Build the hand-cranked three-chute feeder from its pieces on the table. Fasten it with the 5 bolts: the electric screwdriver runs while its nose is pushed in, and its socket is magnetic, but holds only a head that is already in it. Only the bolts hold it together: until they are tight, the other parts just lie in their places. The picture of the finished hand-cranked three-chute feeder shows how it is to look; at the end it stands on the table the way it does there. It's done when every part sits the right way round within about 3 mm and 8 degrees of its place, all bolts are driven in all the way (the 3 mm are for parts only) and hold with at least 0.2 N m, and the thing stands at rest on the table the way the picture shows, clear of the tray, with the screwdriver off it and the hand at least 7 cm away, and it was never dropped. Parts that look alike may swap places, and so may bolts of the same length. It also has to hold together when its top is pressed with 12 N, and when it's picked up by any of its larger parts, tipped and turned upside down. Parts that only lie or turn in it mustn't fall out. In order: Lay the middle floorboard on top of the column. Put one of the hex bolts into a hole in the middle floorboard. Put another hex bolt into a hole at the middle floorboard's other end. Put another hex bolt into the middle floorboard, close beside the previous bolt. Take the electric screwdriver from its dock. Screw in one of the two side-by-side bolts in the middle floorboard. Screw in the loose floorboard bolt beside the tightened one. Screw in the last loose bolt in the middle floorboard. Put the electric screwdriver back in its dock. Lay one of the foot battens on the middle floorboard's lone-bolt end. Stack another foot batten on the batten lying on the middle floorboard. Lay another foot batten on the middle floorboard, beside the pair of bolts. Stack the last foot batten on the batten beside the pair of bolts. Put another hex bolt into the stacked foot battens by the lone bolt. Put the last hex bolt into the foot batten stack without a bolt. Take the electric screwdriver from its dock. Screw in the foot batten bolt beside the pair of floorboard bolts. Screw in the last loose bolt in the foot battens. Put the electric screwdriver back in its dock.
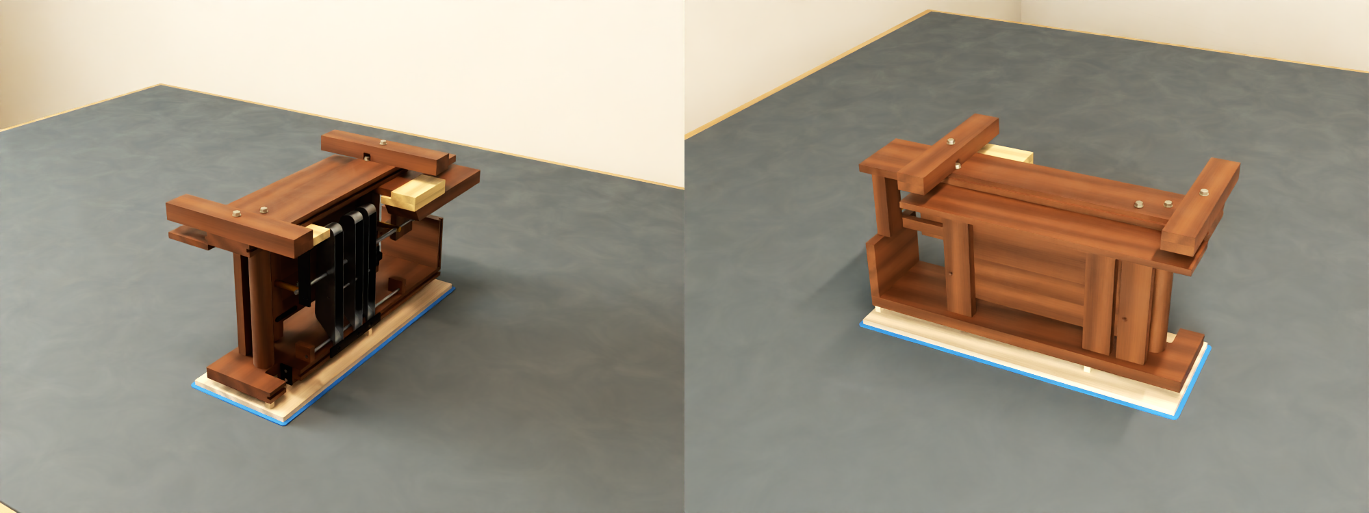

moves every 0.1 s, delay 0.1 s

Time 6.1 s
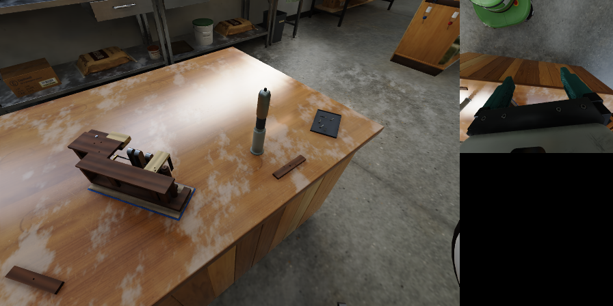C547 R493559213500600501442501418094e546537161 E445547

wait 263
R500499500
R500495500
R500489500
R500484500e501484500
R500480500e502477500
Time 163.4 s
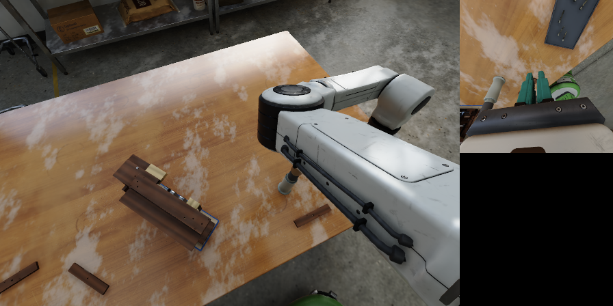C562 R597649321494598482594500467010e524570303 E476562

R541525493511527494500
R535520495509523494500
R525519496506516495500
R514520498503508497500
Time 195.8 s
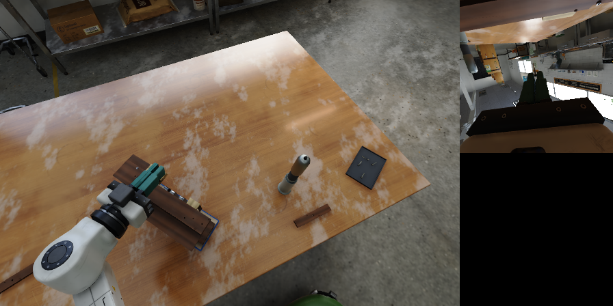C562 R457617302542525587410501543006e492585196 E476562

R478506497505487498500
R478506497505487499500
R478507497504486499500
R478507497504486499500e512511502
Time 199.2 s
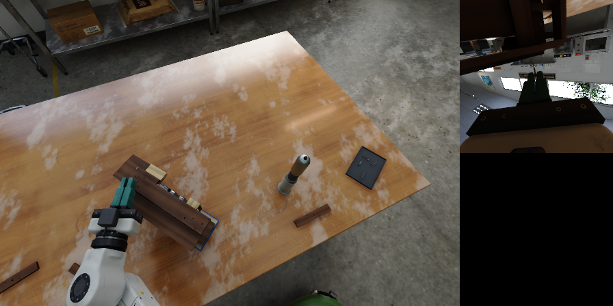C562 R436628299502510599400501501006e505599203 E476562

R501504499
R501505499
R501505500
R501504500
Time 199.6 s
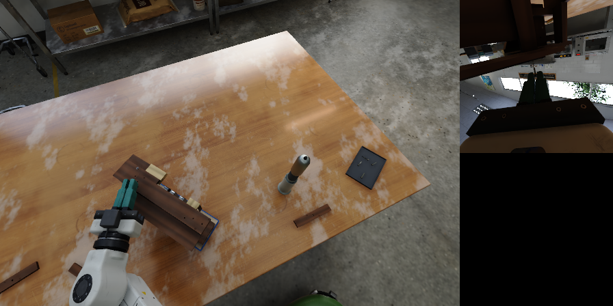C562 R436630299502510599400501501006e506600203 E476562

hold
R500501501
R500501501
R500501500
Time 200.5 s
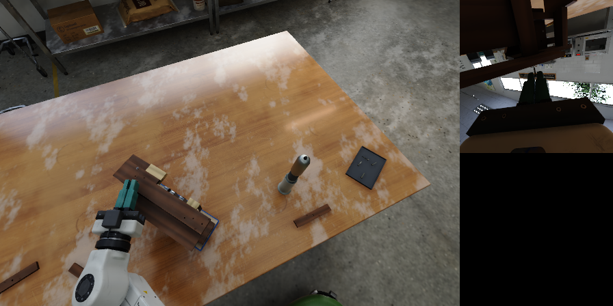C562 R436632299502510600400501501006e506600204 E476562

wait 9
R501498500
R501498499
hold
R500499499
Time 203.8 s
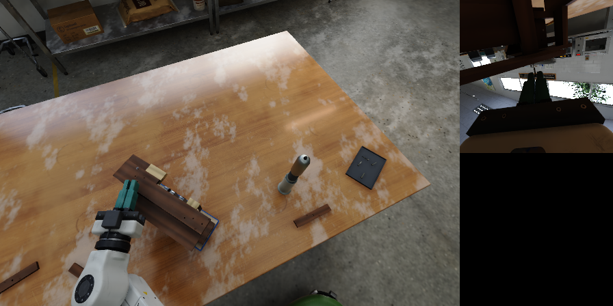C562 R437631299502510599400501501006e506600204 E476562

R500501500
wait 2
R500500500
R500501500
hold
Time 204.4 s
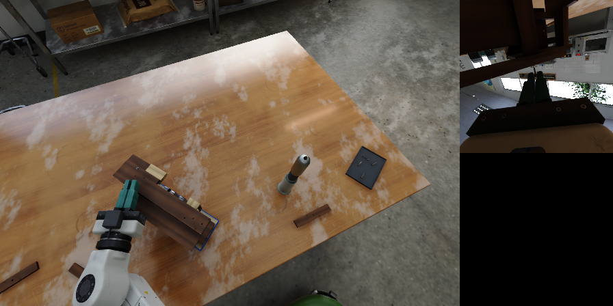C562 R437631299502510599400501501006e506600204 E476562

R500501500
R500502500500500500500
R500500500
hold
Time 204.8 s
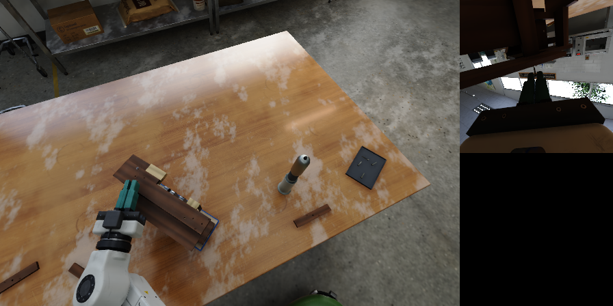C562 R437632299502509600400501502006e506601204 E476562

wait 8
R500499500
hold
R500498500
hold
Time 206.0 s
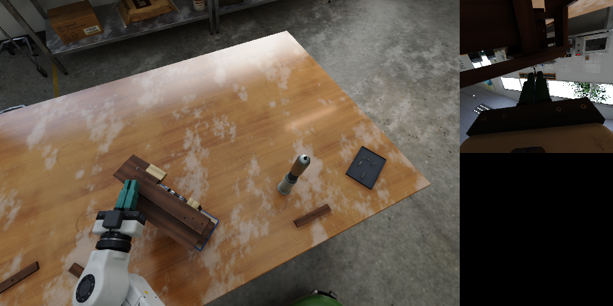C562 R437631299502510600400501501006e506601204 E476562

hold
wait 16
R501500501
R501501501
hold
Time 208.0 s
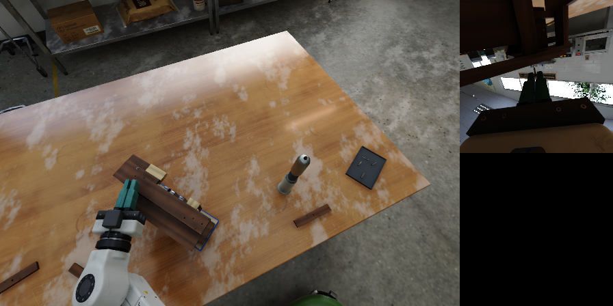C562 R437631299502510600400501502006e506601204 E476562

hold
R500500500
hold
R500501500
hold
R500501500
R500501500
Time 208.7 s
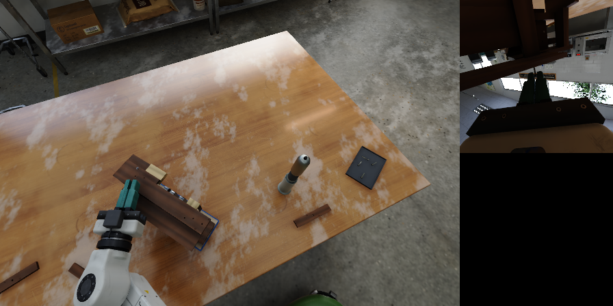C562 R437632299502510600400501501006e506601204 E476562

R500502500
R500502500
R500503500
R500503500
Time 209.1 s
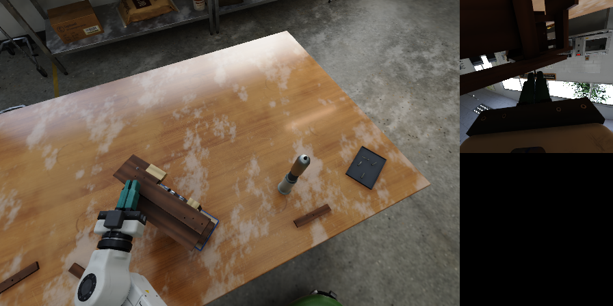C562 R437633299502510600400501502006e506601205 E476562

R500503499
R500503499
R500502500
R500501500
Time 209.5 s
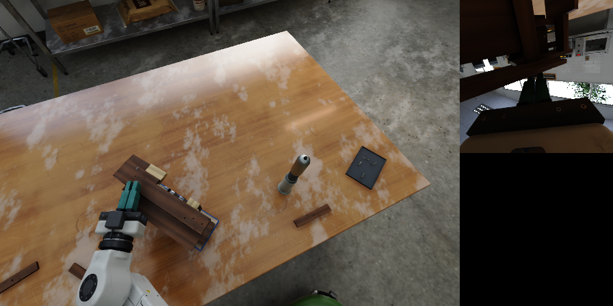C562 R437634299502510600400501502006e506601206 E476562

hold
R500500500
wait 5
R500500500500500500514
R500500500500500500508
hold
hold
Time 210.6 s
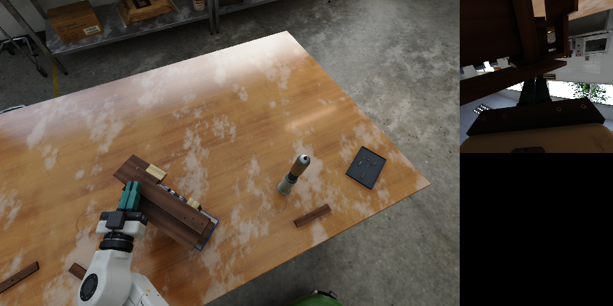C562 R437635299502510600400501502006e506601206 E476562

hold
hold
R500497500
R501490500
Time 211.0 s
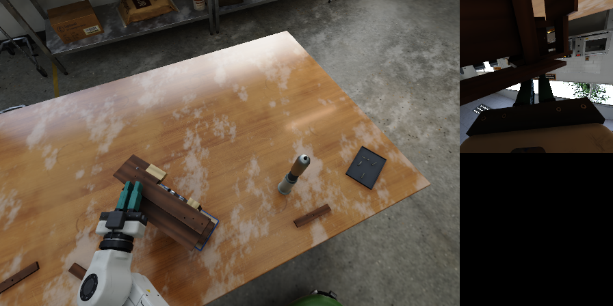C562 R437635299502510600400501502014e506601206 E476562

R501482499
R500473497
R499465495e499493481
R499459492
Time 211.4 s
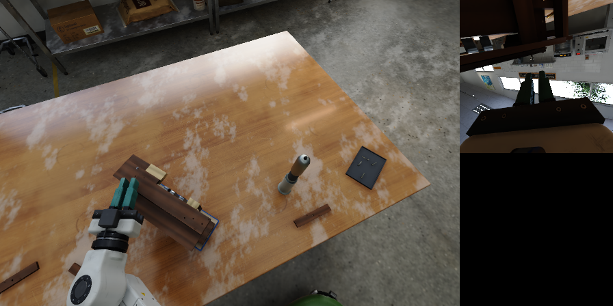C562 R437626298501510600400501501014e507600203 E476562

R500457490500500501500e498489478
R500458490
R499464491
R499474493e497492488
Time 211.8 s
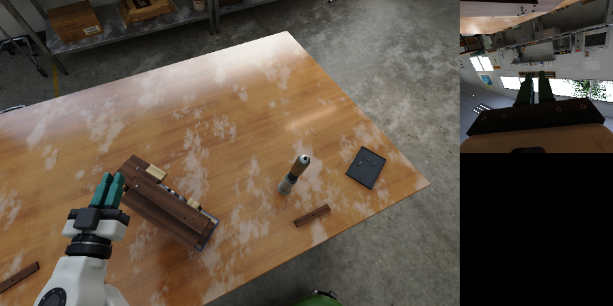C562 R436608294501510599400500501014e506596193 E476562

R500485496
R500494498
R500498499
hold
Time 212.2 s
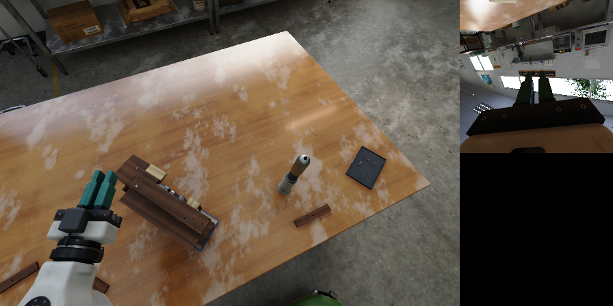C562 R436603293501510599400500501014e505594190 E476562

hold
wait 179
B500503495
B500512481
B499522466
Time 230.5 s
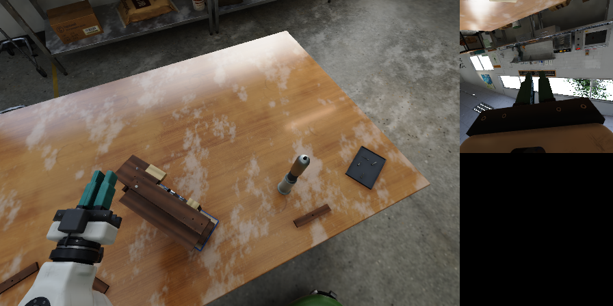C562 R436602293501510600400500501014e505594190 E476562

B499527458
B500526460
B500518472
B499509485
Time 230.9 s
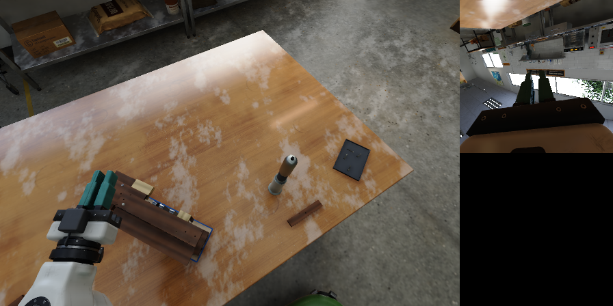C562 R436602293501510600400500501014e506594190 E476562

B498511482
B497519469
B496525460
B496526459
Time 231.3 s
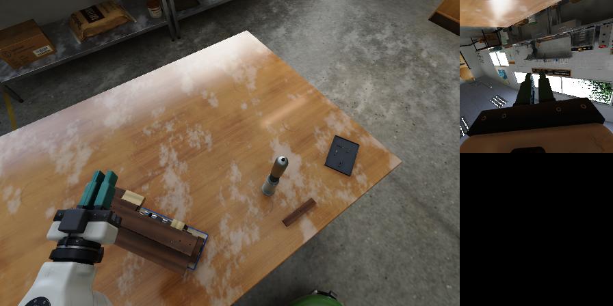C562 R436602293501510600400500501014e505594190 E476562

B497520467
B498510482
B498508486
B495515475
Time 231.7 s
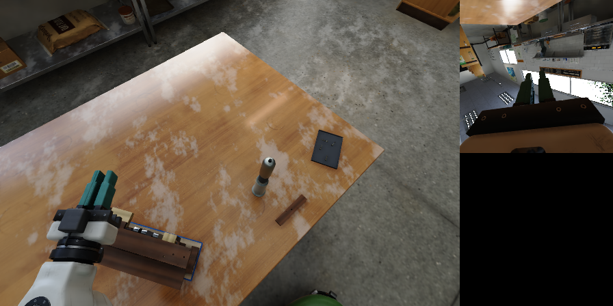C562 R436603293501510600400500501014e506594190 E476562

B492522463
B492525459
B493522464
B496513476
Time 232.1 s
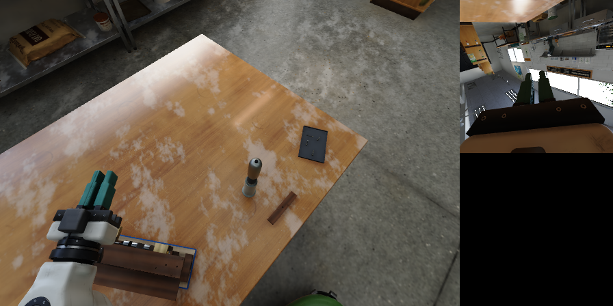C562 R436602293501510600400500501014e505594190 E476562

hold
hold
R500500500
hold
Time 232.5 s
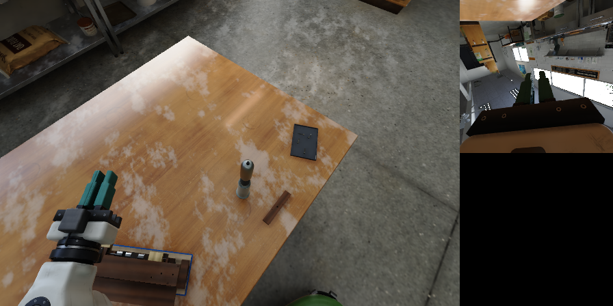C562 R436602293501510600400500501014e505594190 E476562

hold
hold
hold
hold
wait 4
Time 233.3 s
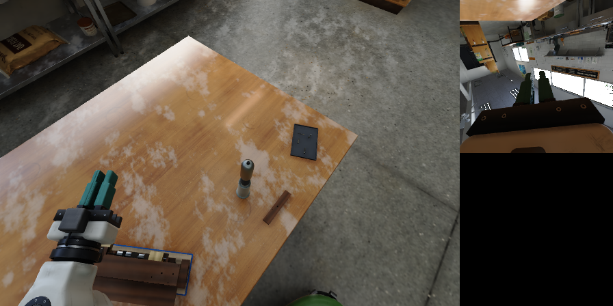C562 R436603293501510600400500501014e505594190 E476562

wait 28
R502500501500501500500
R506500502498503500500
R512500505496507500500
R521500508494513501500
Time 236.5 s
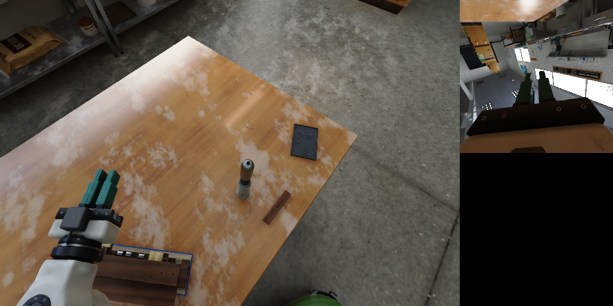C562 R438603293504512599400500504014e505593190 E476562

R531502512492520502500e477481501
R538502515490525502500
R541502516489527503500e467473510
R544503516489528505500
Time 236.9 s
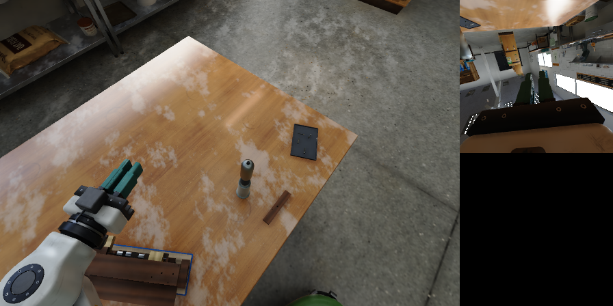C562 R451603299533524591406500534014e496586191 E476562

R544503515489529507500e467472520
R543503515490529508500
R541503515491529508500
R540503514491529509500e473474536
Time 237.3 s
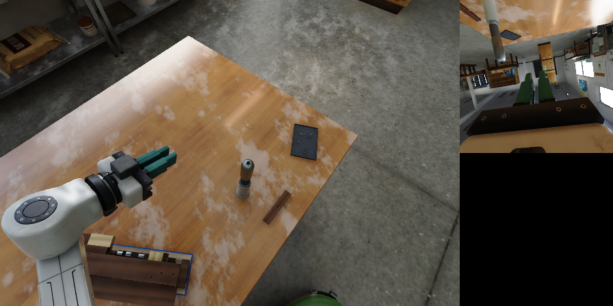C562 R468604305560539569425500566014e483575199 E476562

R540503513492529511500
R540502513494528511500e479475541
R540502515495528511500
R539502515496529512500
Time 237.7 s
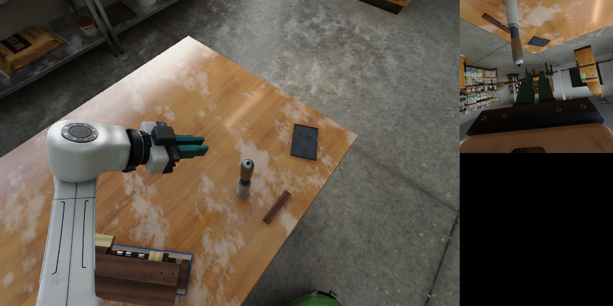C562 R487606312576558530463500593014e473565215 E476562

R539504515498530513500e490479551
R542508516500532514500
R543513517501534515500
R543520520503534515500e507485564
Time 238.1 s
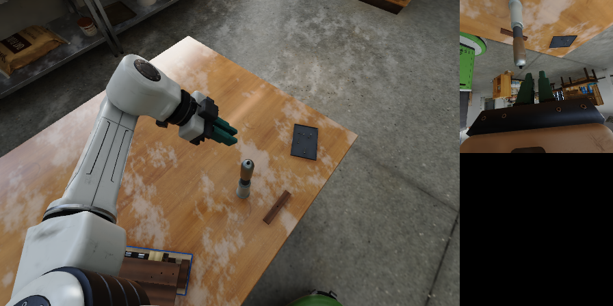C562 R502608318571571499502499600014e468556237 E476562

R540525520504533514500
R537528518505530513500
R532529517506527511500
R527529515507523509500e519501538
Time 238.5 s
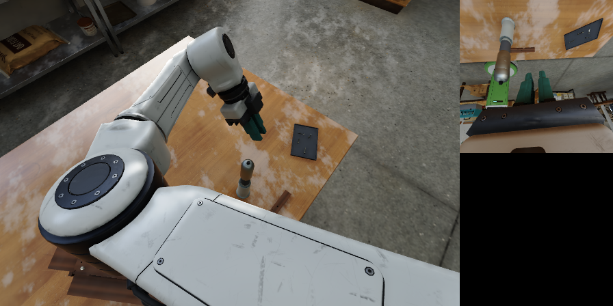C562 R519618326547584474549500587014e473552262 E476562

R525529514507521507500
R524530514507520506500
R525531515507520506500
R526530516508521506500e525505530
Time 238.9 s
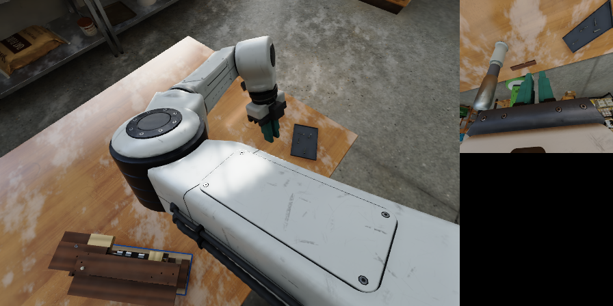C562 R531631332528591470575500566014e482554278 E476562

R526529516508521505500
R525529516509521504500
R525529515509520504500
R525529515509520503500
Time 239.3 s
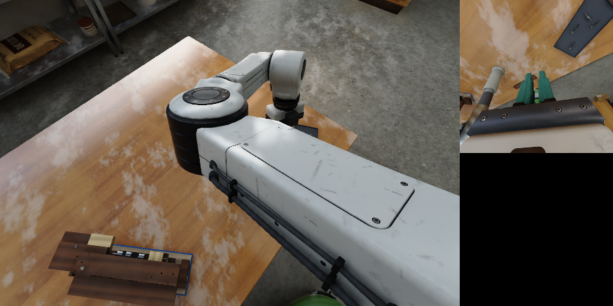C562 R541644339512596474592500540014e493558289 E476562

R526529516509521502500e526508518
R527529516510521501500
R527528516510520501500
R526528516509520500500
